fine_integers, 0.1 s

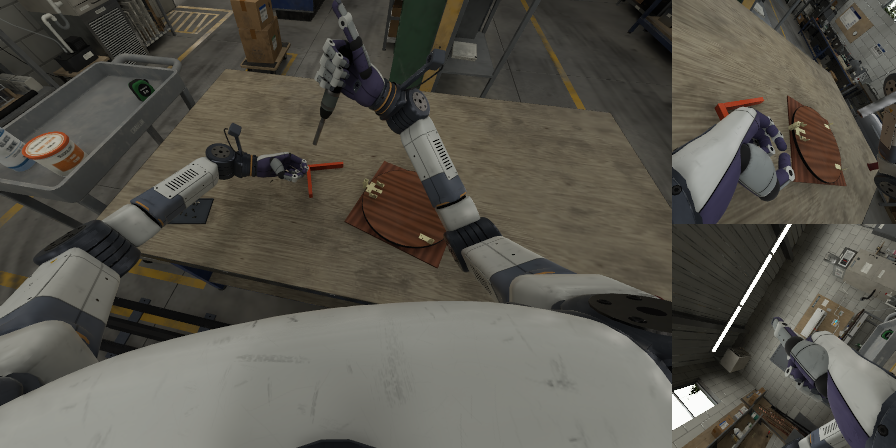R 529 -37 426, -53 76 38, 85 42 33, 0, tips 68 94 79, 22 37 68, 6 32 60, -11 29 58, -27 37 69. L 561 19 119, -57 -79 -22, -81 51 27, 0, tips 17 -38 106, 19 -56 108, 6 -43 74, -10 -40 66, -21 -39 60. Base. Camera 114 -11 610, 49 -6 -87, -13 -99 0
52888,-3715,42616,-3758,-12056,-11585,0,6801,9374,7946,2154,3717,6806,556,3183,6032,-1096,2943,5808,-2732,3715,6891,56052,1948,11933,10478,-14871,4681,0,1733,-3763,10646,1891,-5628,10795,646,-4325,7389,-978,-4022,6602,-2139,-3885,5973,0,0,0

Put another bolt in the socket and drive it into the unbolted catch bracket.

53010,-3511,42591,-3767,-12093,-11553,0,6376,9602,7974,2169,3842,6372,470,3574,5639,-1185,3208,5461,-2750,3809,6611,56147,2094,11856,10456,-14854,4680,0,1739,-3764,10647,1891,-5625,10788,640,-4358,7337,-980,-4024,6610,-2081,-3914,5900,-409,-952,117
